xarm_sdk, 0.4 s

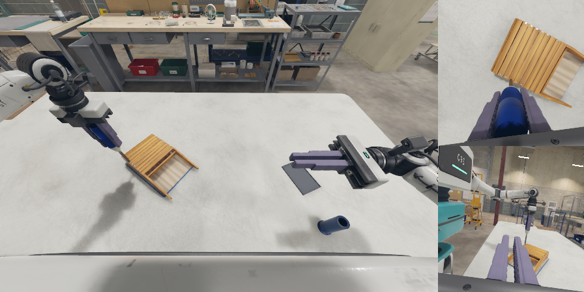R 340 -192 304, 0 100 0, 100 0 0, 10. L 480 391 199, 0 0 -100, -1 -100 0, 37. Base. Head 0 52. Camera 145 0 610, 62 0 -79, 0 -100 0
right.set_servo_cartesian([339.5, -192.4, 304.1, -130.0, -89.8, 39.9])
right.set_gripper_position(65)
left.set_servo_cartesian([480.1, 391.0, 199.3, 179.8, -0.2, -0.4])
left.set_gripper_position(243)
base.move(0.0, 0.0, 0.0)
head.move(0.1, 52.0)

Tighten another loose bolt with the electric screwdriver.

right.set_servo_cartesian([339.3, -192.4, 304.3, -133.4, -89.7, 43.3])
right.set_gripper_position(66)
left.set_servo_cartesian([480.2, 391.0, 199.3, 179.7, -0.3, -0.4])
left.set_gripper_position(0)
base.move(-0.1, 0.0, 0.0)
head.move(0.2, 52.1)
